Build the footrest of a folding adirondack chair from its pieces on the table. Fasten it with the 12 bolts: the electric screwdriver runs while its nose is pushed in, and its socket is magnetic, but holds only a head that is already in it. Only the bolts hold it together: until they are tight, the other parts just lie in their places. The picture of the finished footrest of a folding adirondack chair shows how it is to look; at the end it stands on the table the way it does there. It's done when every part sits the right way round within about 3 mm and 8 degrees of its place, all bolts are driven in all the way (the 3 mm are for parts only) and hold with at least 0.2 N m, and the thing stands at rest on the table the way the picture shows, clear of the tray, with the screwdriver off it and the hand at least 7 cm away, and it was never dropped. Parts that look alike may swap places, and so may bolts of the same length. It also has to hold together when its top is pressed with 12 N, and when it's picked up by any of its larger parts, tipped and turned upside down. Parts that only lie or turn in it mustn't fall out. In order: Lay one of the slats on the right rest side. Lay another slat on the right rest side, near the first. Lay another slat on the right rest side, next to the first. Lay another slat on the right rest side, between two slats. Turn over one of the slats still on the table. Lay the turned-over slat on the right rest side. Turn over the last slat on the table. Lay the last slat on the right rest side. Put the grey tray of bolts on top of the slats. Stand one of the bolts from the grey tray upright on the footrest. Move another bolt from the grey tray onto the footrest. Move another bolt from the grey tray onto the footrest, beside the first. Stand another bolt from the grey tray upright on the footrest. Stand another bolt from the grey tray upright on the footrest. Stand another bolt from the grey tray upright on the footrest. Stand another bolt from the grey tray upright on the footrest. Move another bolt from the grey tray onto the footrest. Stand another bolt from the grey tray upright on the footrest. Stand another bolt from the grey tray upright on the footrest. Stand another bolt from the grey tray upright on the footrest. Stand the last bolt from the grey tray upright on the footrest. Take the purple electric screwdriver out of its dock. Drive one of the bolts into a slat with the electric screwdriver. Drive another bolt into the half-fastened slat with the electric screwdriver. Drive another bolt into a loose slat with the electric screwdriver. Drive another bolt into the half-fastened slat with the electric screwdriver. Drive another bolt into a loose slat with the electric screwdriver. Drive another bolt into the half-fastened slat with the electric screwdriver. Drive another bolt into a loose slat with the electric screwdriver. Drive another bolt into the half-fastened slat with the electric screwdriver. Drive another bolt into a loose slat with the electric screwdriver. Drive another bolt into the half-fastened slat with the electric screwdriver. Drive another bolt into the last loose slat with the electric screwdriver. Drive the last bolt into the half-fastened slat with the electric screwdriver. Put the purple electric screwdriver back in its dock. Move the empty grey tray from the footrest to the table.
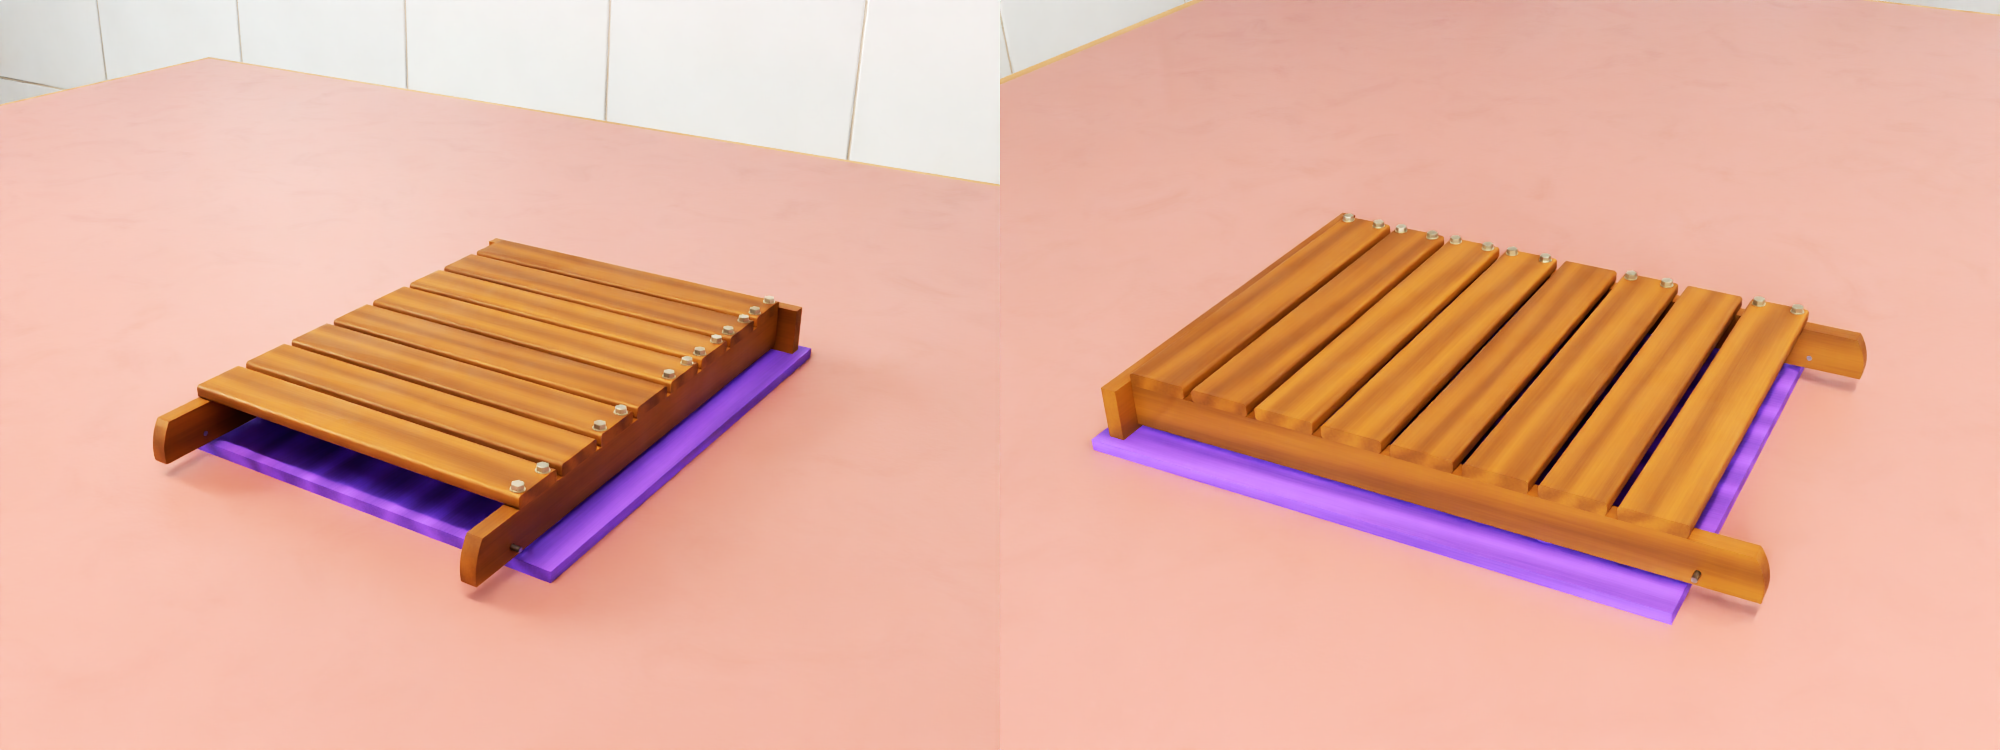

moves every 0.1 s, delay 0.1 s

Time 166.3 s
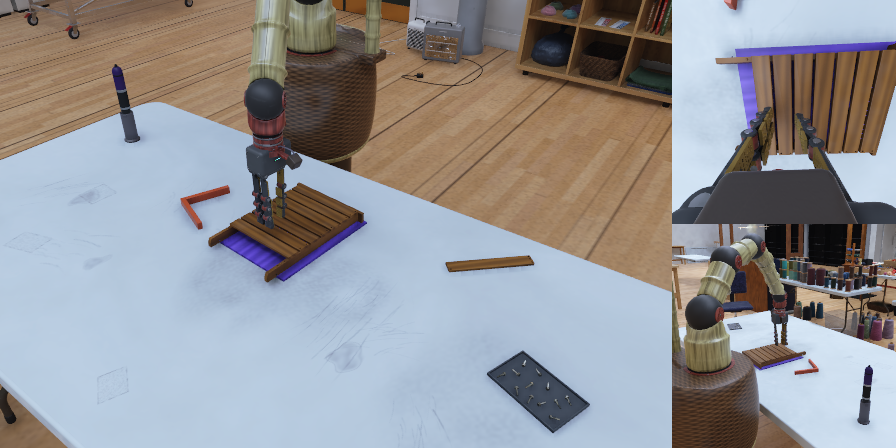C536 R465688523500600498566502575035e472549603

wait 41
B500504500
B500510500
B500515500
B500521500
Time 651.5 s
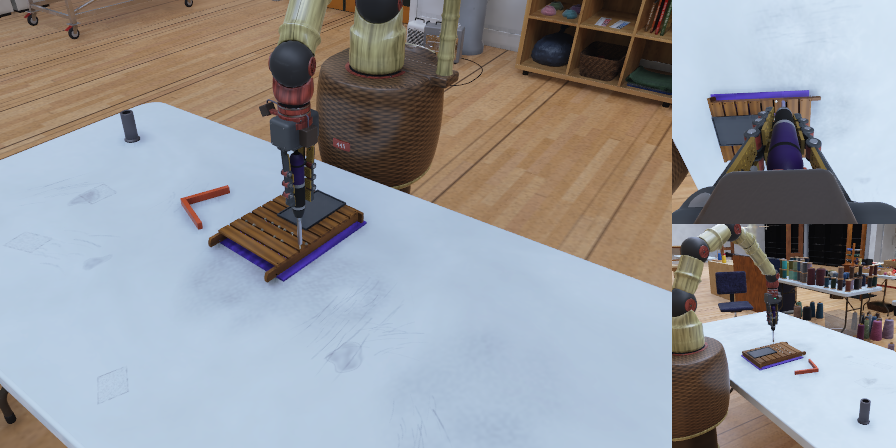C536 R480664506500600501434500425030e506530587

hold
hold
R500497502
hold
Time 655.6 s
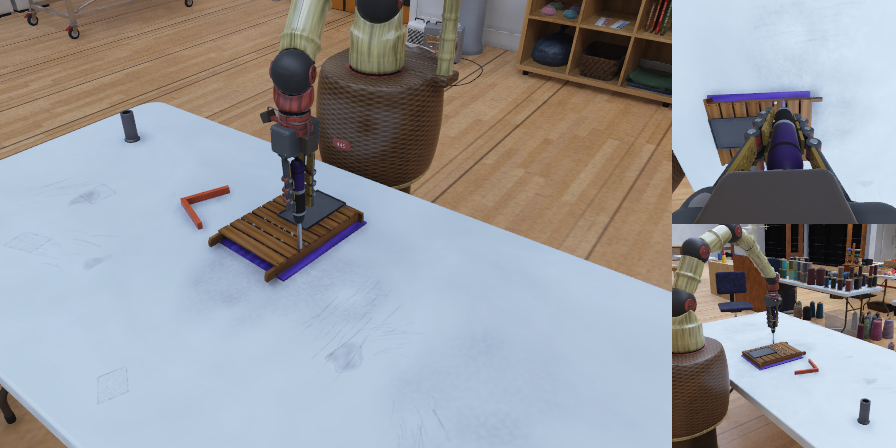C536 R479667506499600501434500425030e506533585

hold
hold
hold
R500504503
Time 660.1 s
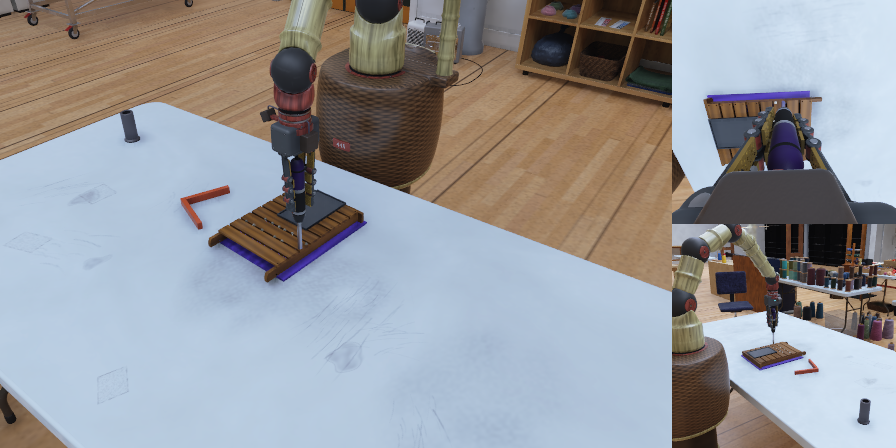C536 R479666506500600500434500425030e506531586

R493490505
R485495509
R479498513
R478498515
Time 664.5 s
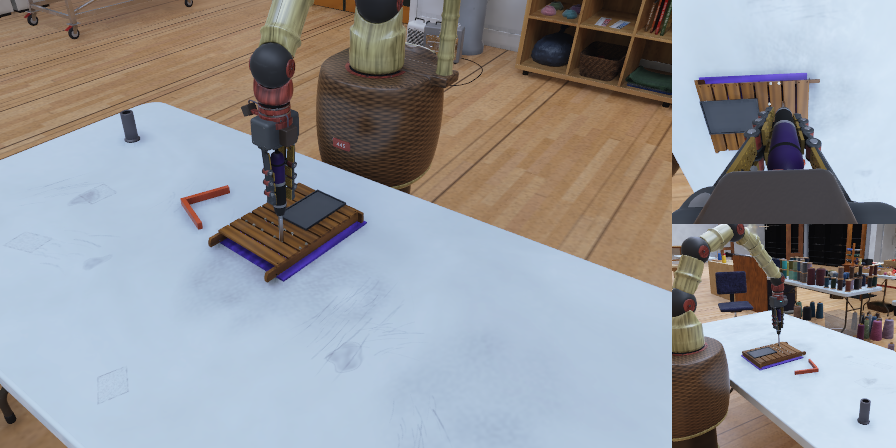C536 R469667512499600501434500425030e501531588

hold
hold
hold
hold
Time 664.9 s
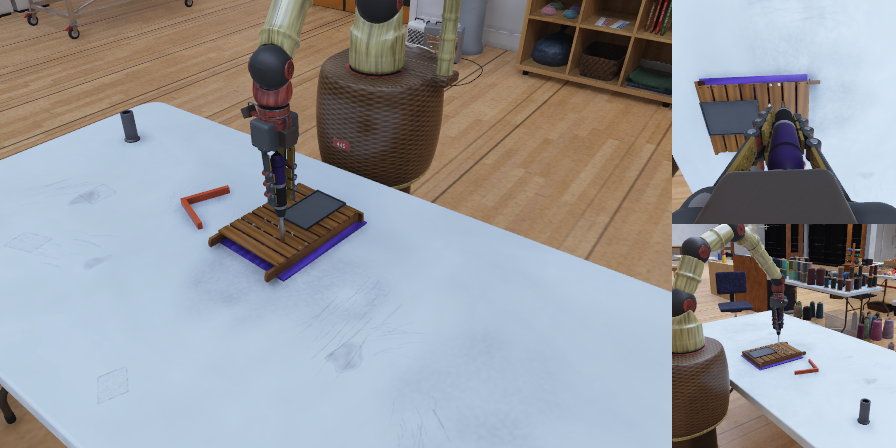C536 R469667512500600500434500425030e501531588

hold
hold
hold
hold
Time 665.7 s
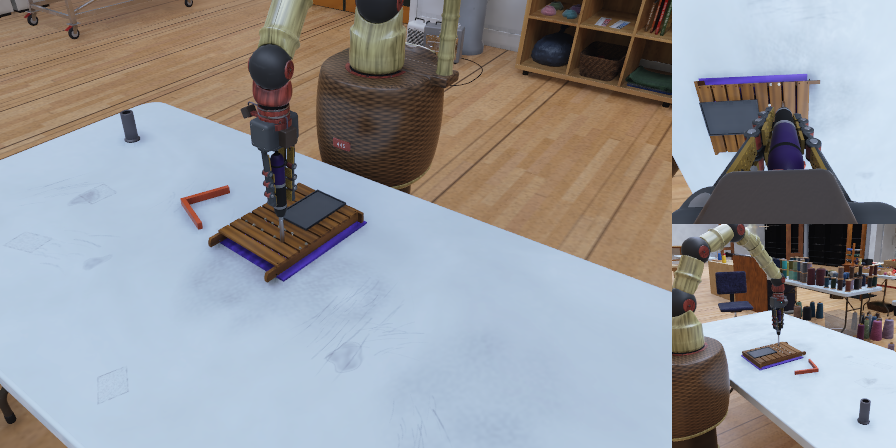C536 R469667512500600500434500425030e501531588

hold
hold
hold
hold
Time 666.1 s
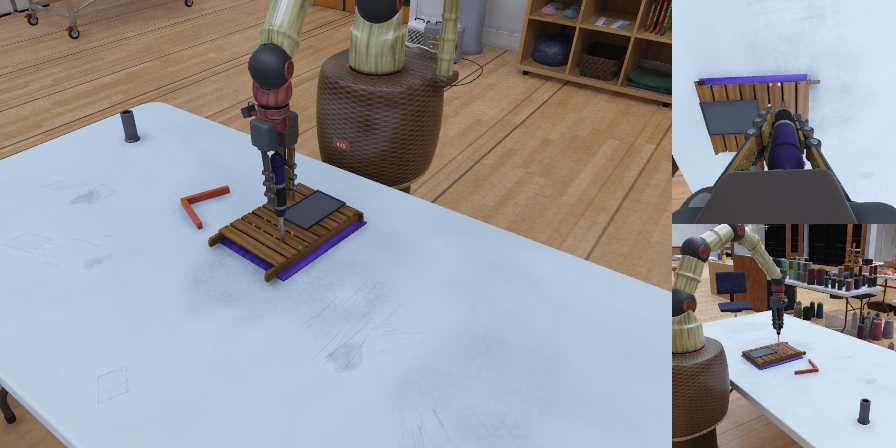C536 R469667512500600500434500425030e500531588

hold
hold
hold
hold
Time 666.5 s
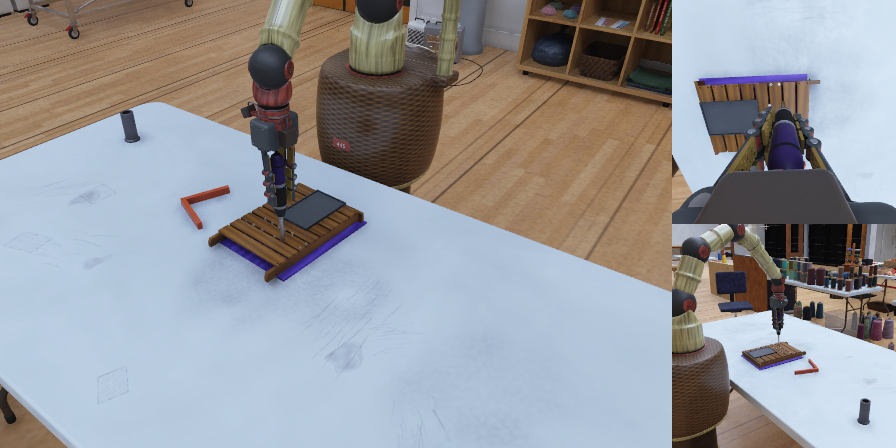C536 R469667512500600500434500425030e500531588

hold
hold
hold
hold
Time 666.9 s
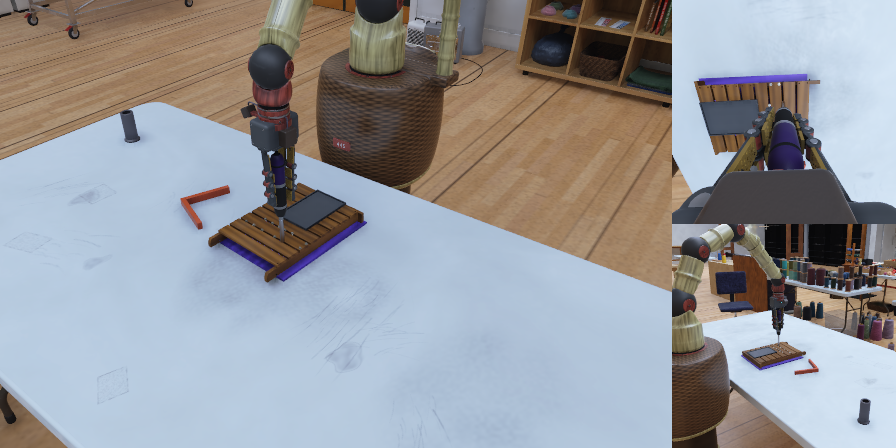C536 R469667512500600500434500425030e501531588

hold
hold
hold
R500500502
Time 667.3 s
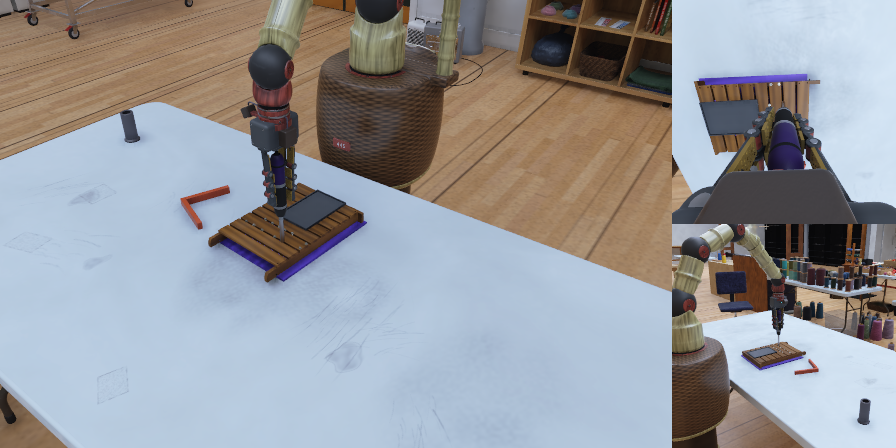C536 R469667512500600500434500425030e500531588

R500495502
R500488501
R500482501
R501478496
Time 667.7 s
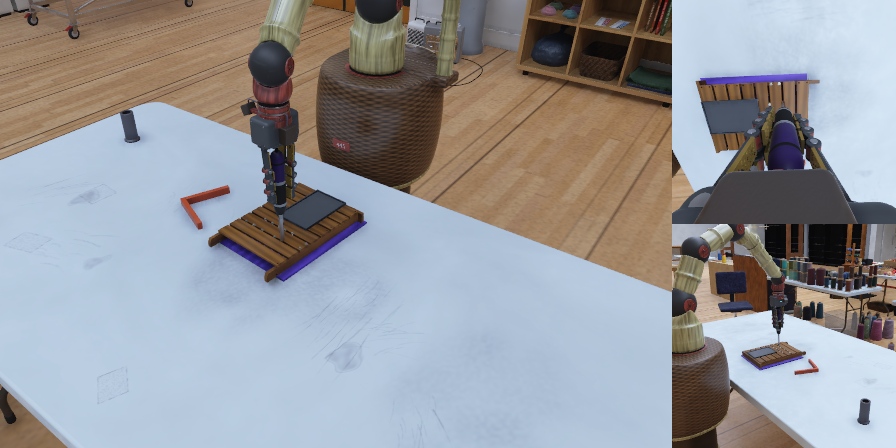C536 R469665512500600501434500425030e501530589

R502481487
R503488478
R503494470
R503500471
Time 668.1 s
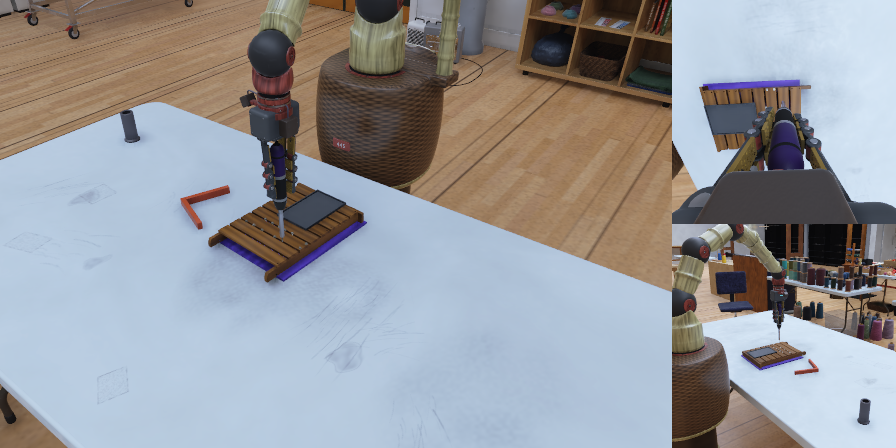C536 R470659502499600501434500425030e502532585

R503502479
R502503490
R501502497
R500501501
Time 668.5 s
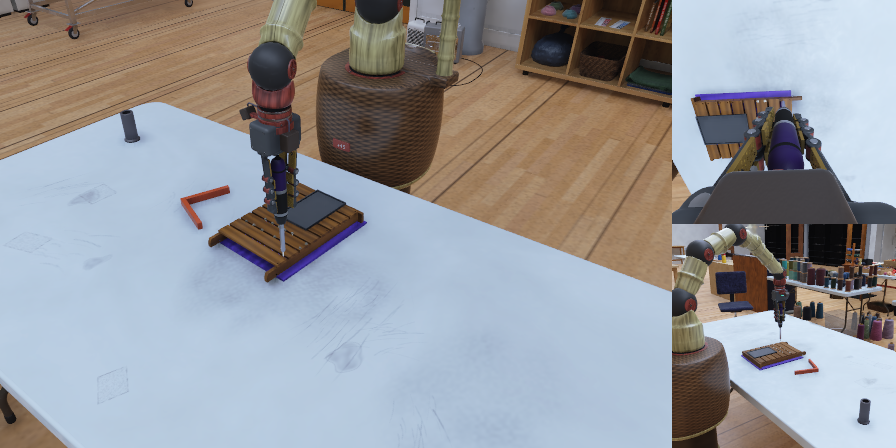C536 R471661496499600501434500425030e502536582

R500500501
hold
R500498501
hold
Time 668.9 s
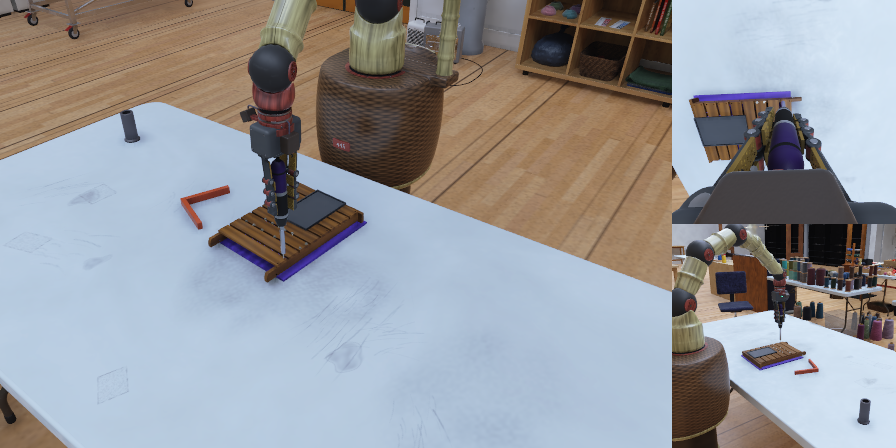C536 R471662495499600500434500425030e502536581

hold
hold
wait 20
R500497502
R500497503
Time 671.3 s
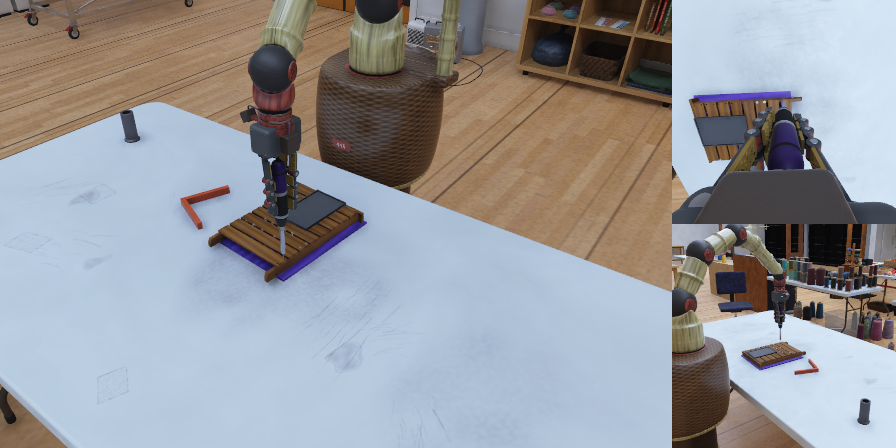C536 R471662495499600500434500425030e502536581

R500498503
hold
R500499502
R500499502
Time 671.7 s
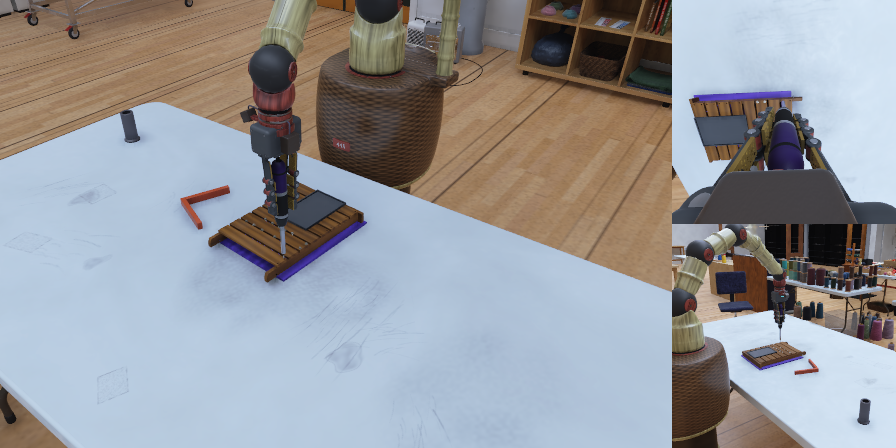C536 R471663496499600500434500425030e502536581

R500500502
hold
R500499501
hold
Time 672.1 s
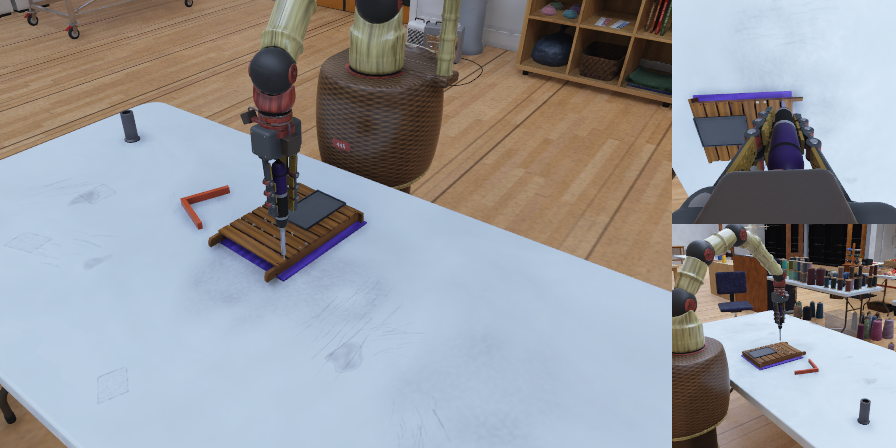C536 R471664496499600500434500425030e502537581

hold
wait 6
R500499502
R500501502
R500503502
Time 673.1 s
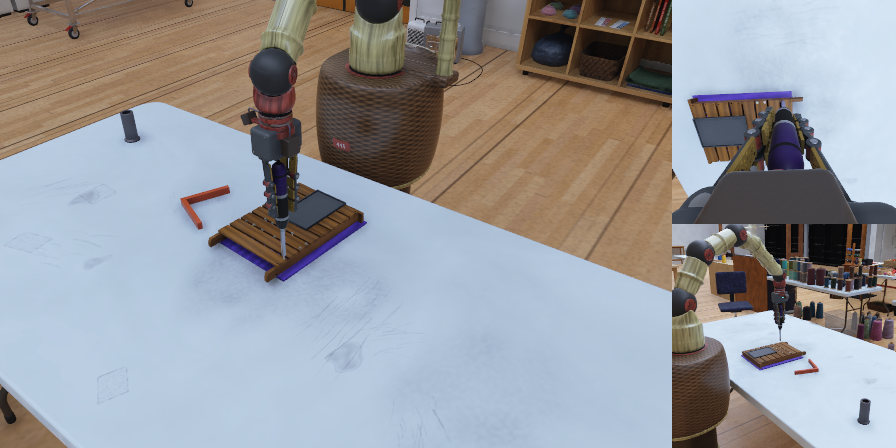C536 R471664496499600500434500425030e502537581

R500504501
R500504501
R500505502
R500505502
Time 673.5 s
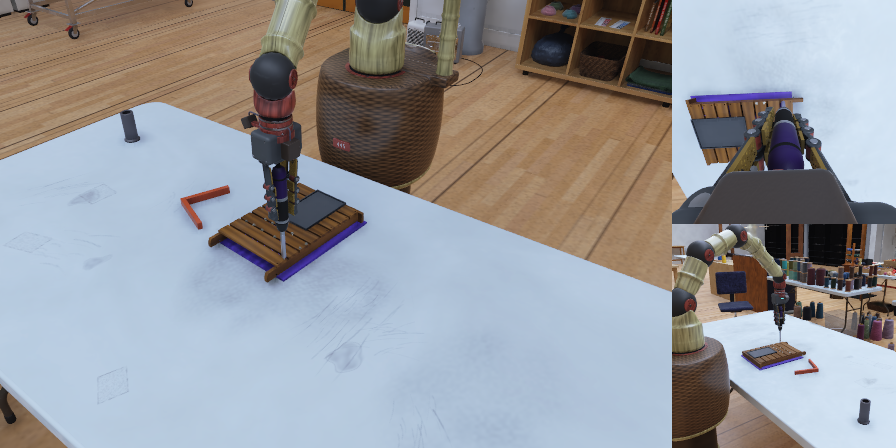C536 R471666496499600501434500425030e502538580

hold
hold
hold
R500504502
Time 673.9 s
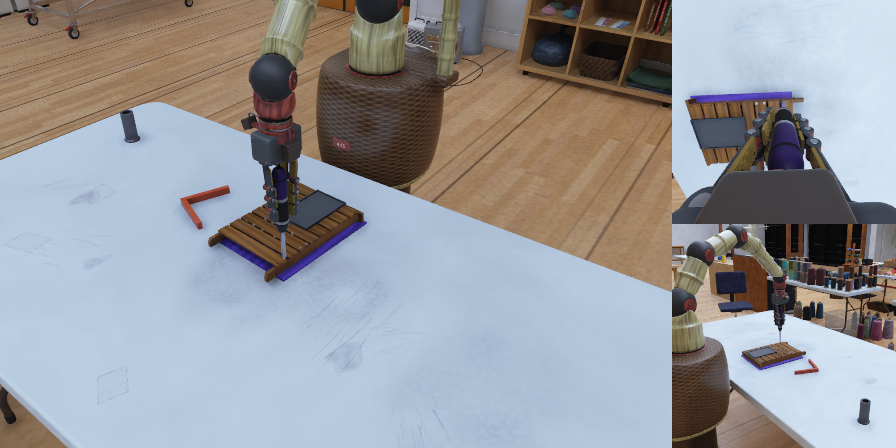C536 R471666496499600501434500425030e501539579

hold
hold
hold
hold
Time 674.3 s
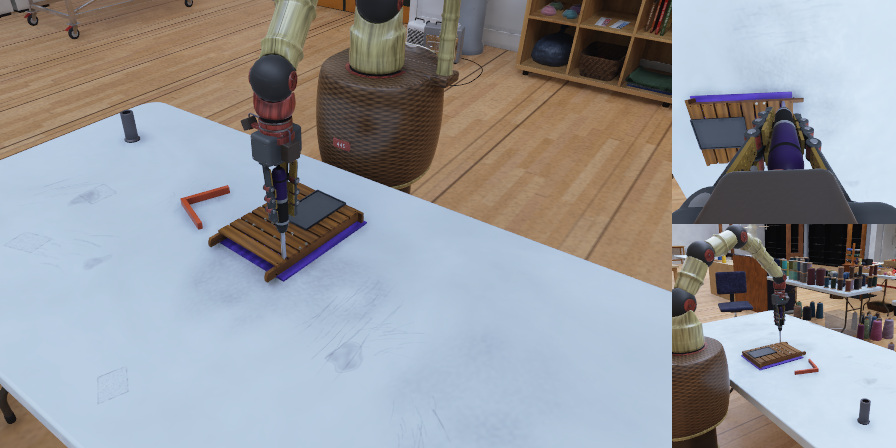C536 R471667496499600501434500425030e501539579

R500504502
hold
hold
hold
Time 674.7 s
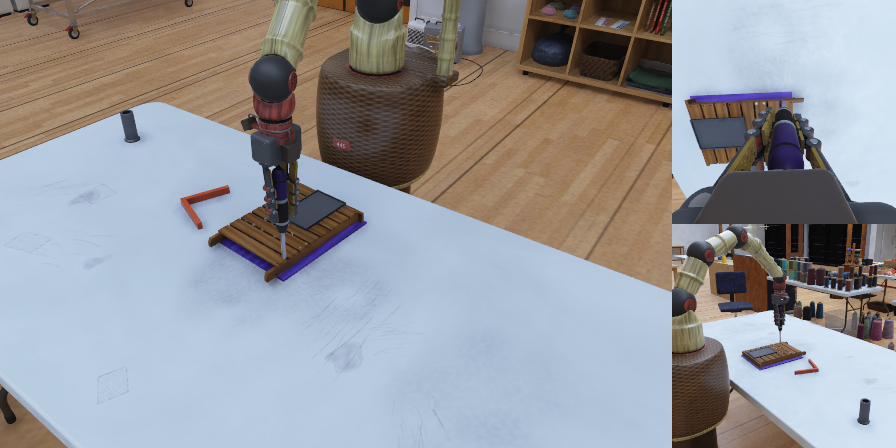C536 R471667496500600501434500425030e501539579

hold
R500504502
hold
hold
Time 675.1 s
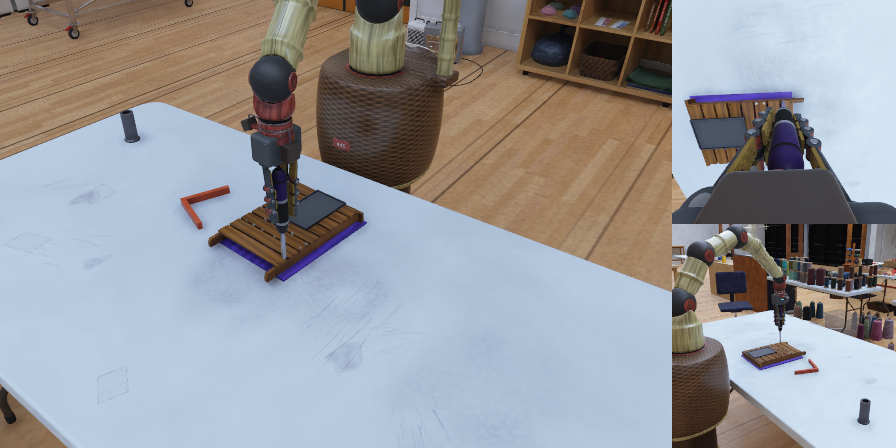C536 R471667496500600501434501425030e501539579

hold
R500504502
hold
hold
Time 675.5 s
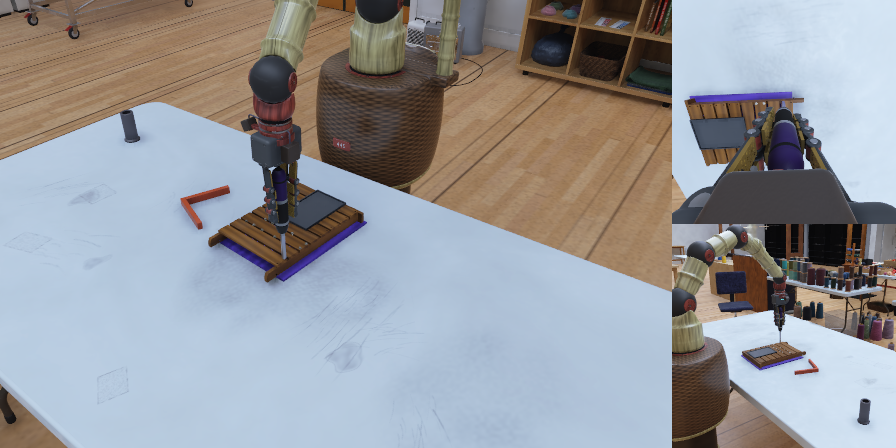C536 R471667496500600501434501425030e501539579

hold
R500504502
hold
hold
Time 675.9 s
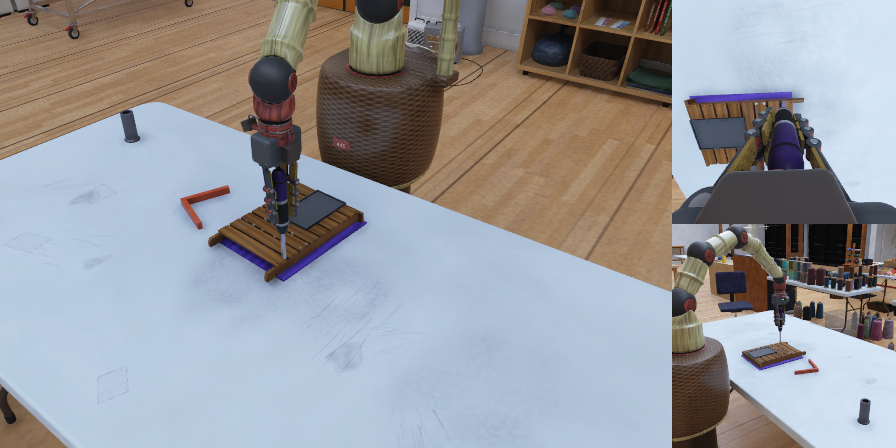C536 R471667496500600501434501425030e501539579

hold
R500504502
hold
hold
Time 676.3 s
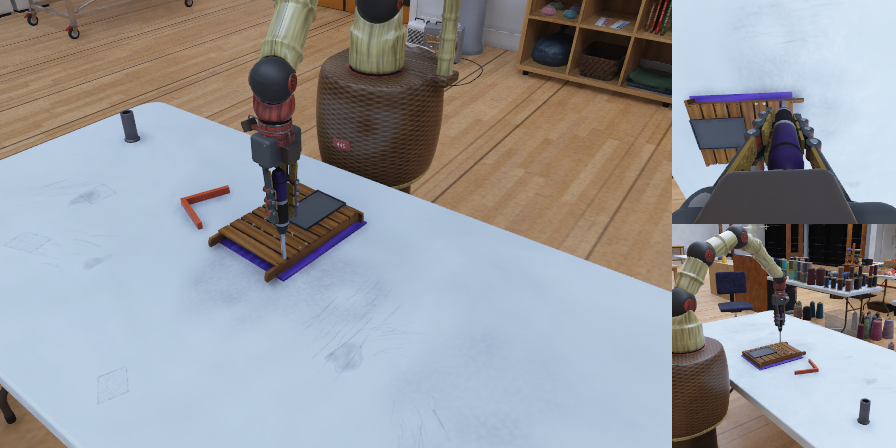C536 R471667496500600501434501425030e501540579

hold
R500504502
hold
hold
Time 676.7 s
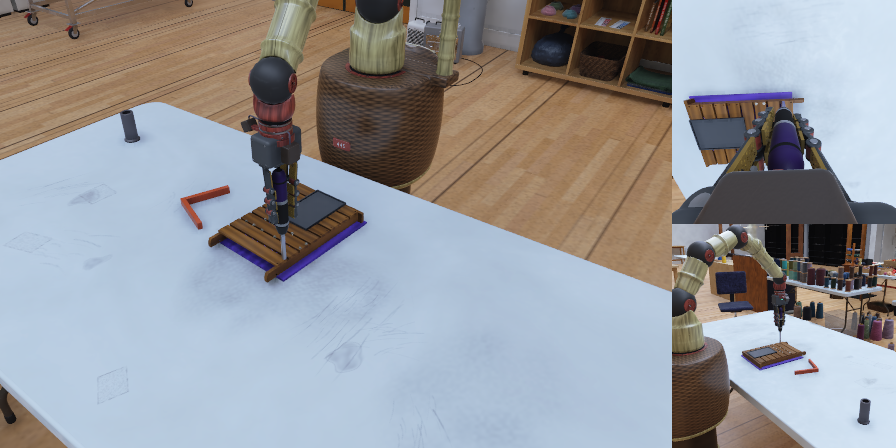C536 R471668496500600501434501425030e501540579

R500504502
hold
hold
hold
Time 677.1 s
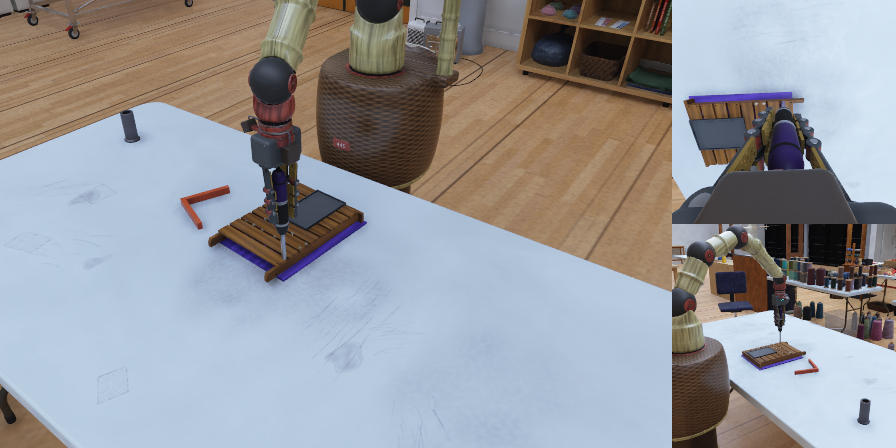C536 R471668496500600501434501425030e501540579

hold
hold
hold
hold
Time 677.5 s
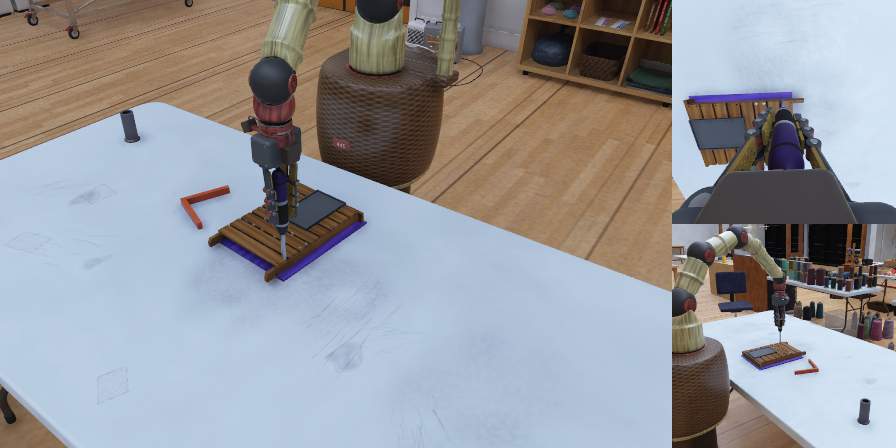C536 R471668496500600501434501425030e501540579

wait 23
R500502502
R500498502
R500494502
R499492502
R499490502
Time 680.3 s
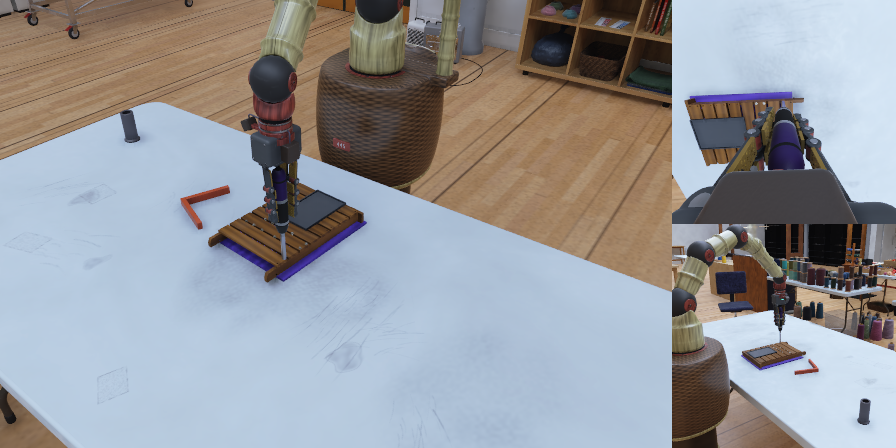C536 R471667496500600501434500425030e501539580

R499487502
R501488506
R503493516
R504496528
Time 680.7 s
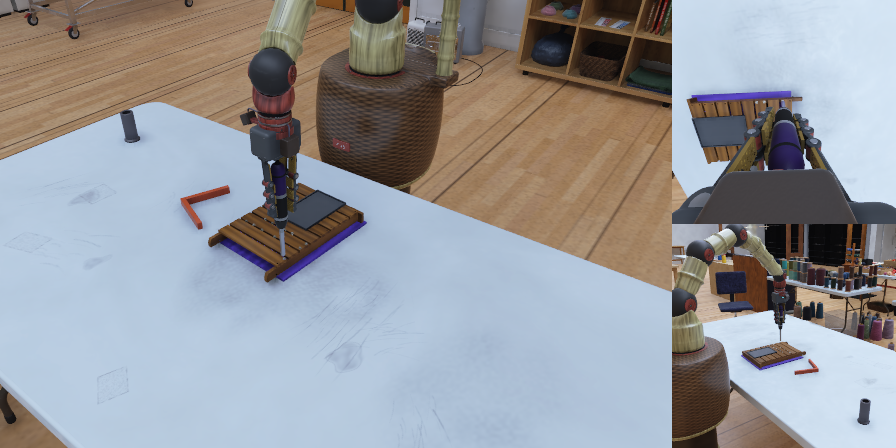C536 R471664497499600500434500425030e502536581

R504495539
R505495542
R505496537
R504499527502500500500
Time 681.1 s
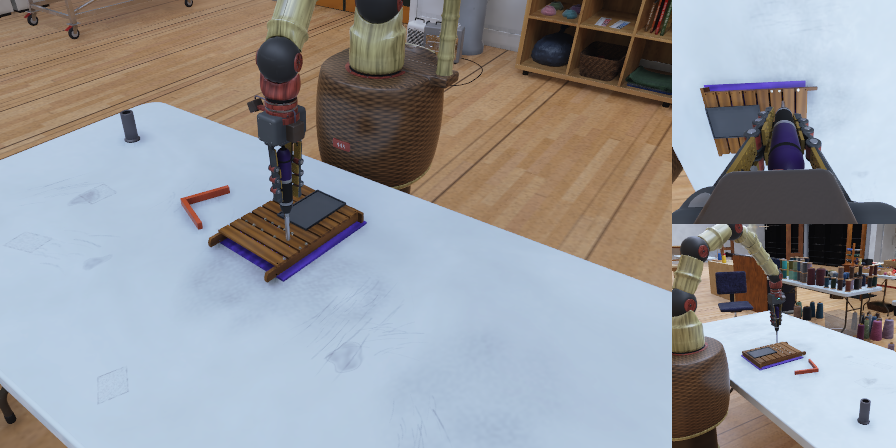C536 R473663511499600499434499425030e504528590

R502502517
R501502509
hold
hold
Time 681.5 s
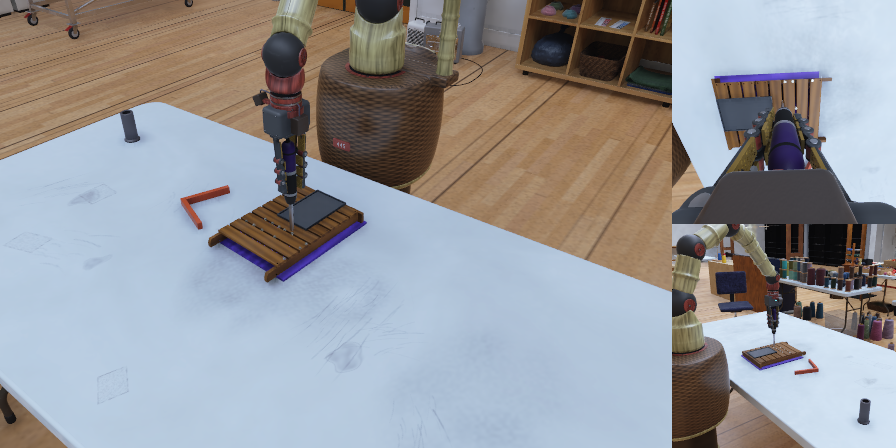C536 R474664519499600501434500425030e504526594

hold
hold
hold
hold
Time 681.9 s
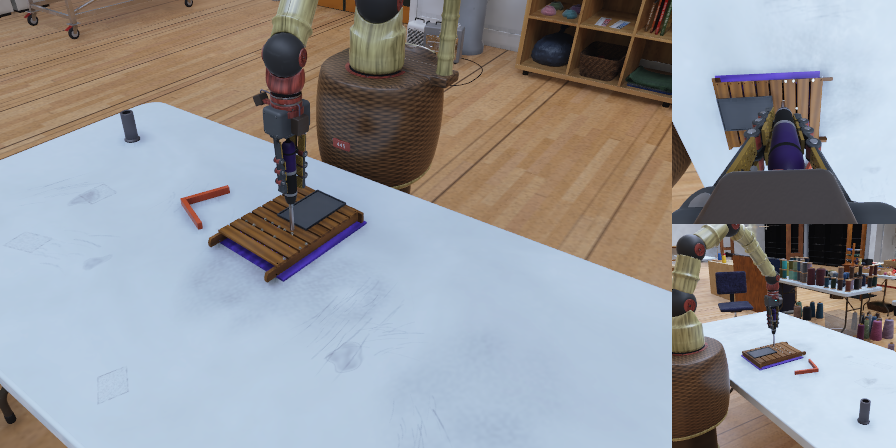C536 R474664519499600501434500425030e504525594

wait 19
R499498502
R499499502
R499501501
R500502501
R500502501
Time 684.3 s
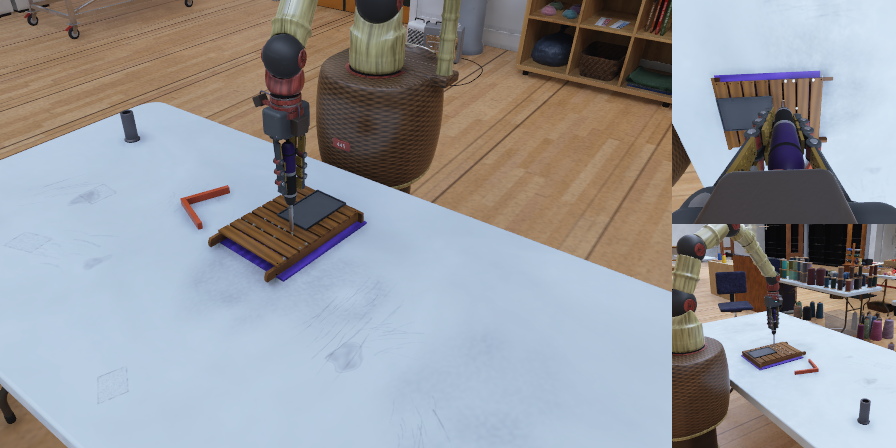C536 R474665519499600501434500425030e504526594

R500501501499500500500
R500500501
R500501502
R500503502
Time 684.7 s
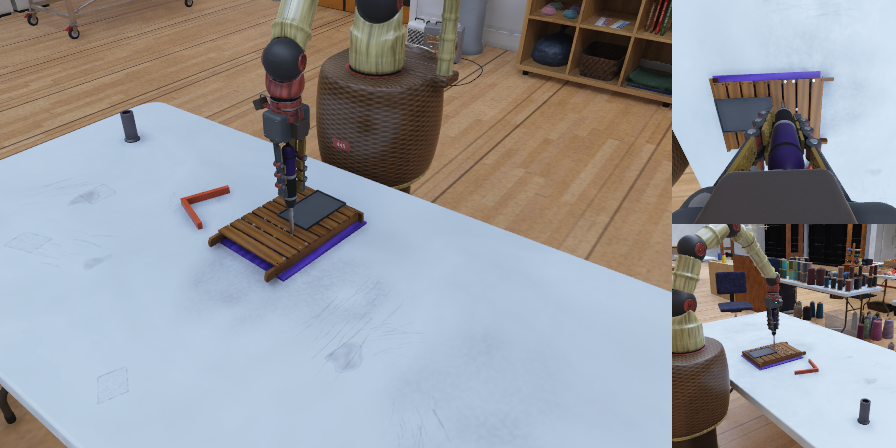C536 R474666519499600501434500425030e504527593

R500505502
R500506502
R499505502
hold
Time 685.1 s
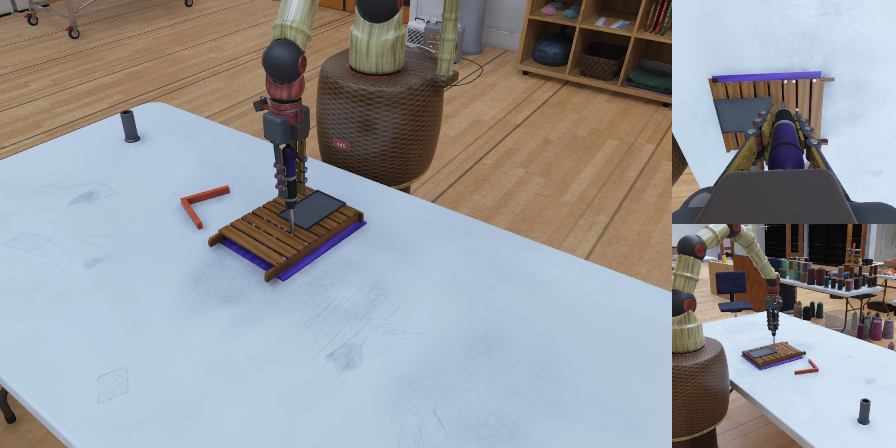C536 R474668519499600501434500425030e504528592

hold
hold
hold
hold
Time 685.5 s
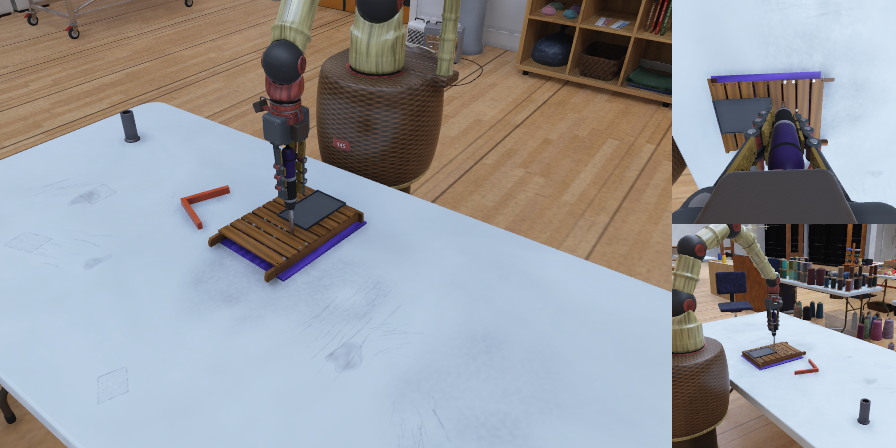C536 R474668519499600500434500425030e503527592

hold
hold
hold
hold
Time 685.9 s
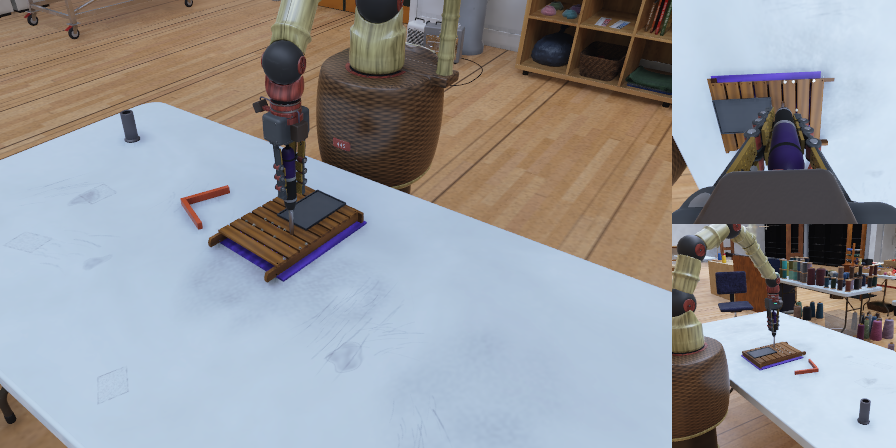C536 R474668519499600500434500425030e503528592

hold
hold
hold
hold
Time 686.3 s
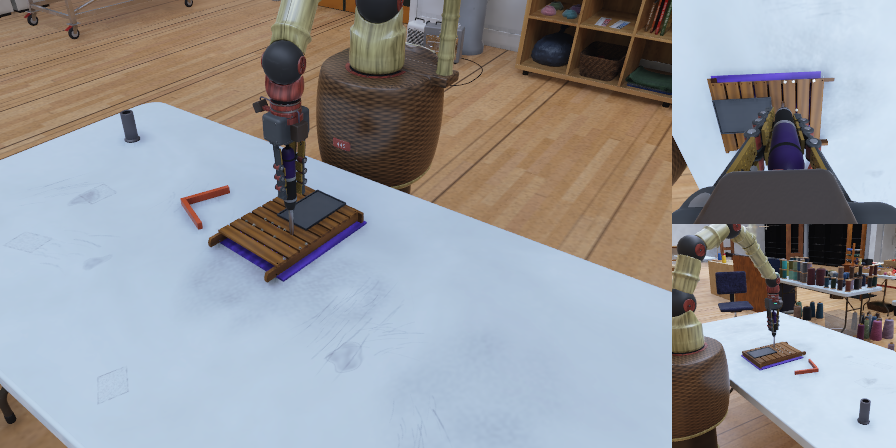C536 R474668519499600500434500425030e503528592

hold
hold
hold
hold
